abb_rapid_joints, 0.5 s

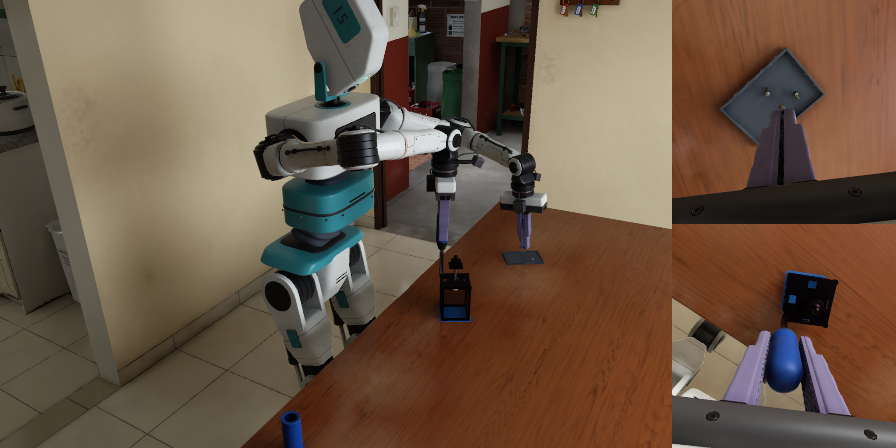R joints 106 15 -102 98 -75 81 51, 411 -14 987, -1 -1 -100, 48 -88 0, 32. L joints 57 53 -66 85 68 -80 -60, 516 355 818, 10 1 -100, 100 1 10, 2. Torso joints 385. Base. Camera 1050 -1384 1700, -53 74 -41, 82 56 -5
T_ROB_R: MoveAbsJ [106.2,14.8,-102.1,97.8,-75.0,80.7,51.2], vmax, fine, tool0;
T_ROB_R: g_MoveTo 31.6;
T_ROB_L: MoveAbsJ [56.8,53.4,-66.2,85.5,68.0,-80.3,-60.3], vmax, fine, tool0;
T_ROB_L: g_MoveTo 1.8;
Set_torso [385.4];
Set_base [0.0,0.0,0.0];

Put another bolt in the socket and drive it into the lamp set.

T_ROB_R: MoveAbsJ [105.7,15.0,-102.6,98.3,-75.8,79.9,51.4], vmax, fine, tool0;
T_ROB_R: g_MoveTo 21.6;
T_ROB_L: MoveAbsJ [49.0,64.0,-67.3,105.7,55.6,-58.6,-72.8], vmax, fine, tool0;
T_ROB_L: g_MoveTo 0.0;
